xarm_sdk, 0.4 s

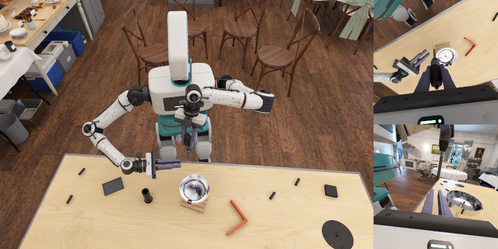R 361 -64 972, 0 99 -12, 100 0 0, 14. L 368 -12 1150, 26 -15 -95, 49 87 0, 30. Base. Camera 968 -67 2026, -63 6 -77, 13 99 -3
right.set_servo_cartesian([360.7, -64.4, 971.6, -179.5, -83.2, 89.4])
right.set_gripper_position(92)
left.set_servo_cartesian([368.3, -12.5, 1149.9, 180.0, 17.4, 150.4])
left.set_gripper_position(197)
base.move(0.0, 0.0, 0.0)

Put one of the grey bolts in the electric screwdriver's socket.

right.set_servo_cartesian([368.5, -82.1, 967.6, -178.6, -81.2, 88.6])
right.set_gripper_position(125)
left.set_servo_cartesian([369.3, 3.3, 1150.9, 180.0, 17.5, 150.4])
left.set_gripper_position(0)
base.move(0.0, -0.1, 0.0)
